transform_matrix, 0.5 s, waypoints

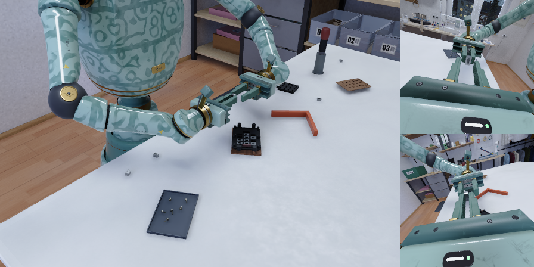R 431 29 911, 1 100 0, 100 -1 0, 10. L 433 67 909, 0 -100 0, -100 0 0, 29. Base. Camera 1016 -773 1446, -55 62 -55, 75 66 0
right matrix: 0.001 1.000 0.007 0.431 0.004 -0.007 1.000 0.029 1.000 -0.001 -0.004 0.911; gripper: 0.010
left matrix: 0.000 -1.000 -0.004 0.433 0.002 0.004 -1.000 0.067 1.000 0.000 0.002 0.909; gripper: 0.029
base: 0.000 0.000 0.000

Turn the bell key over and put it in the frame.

right matrix: 0.001 1.000 0.001 0.431 0.005 -0.001 1.000 0.029 1.000 -0.001 -0.005 0.911; gripper: 0.007
left matrix: 0.000 -1.000 -0.004 0.431 0.001 0.004 -1.000 0.059 1.000 0.000 0.001 0.910; gripper: 0.021
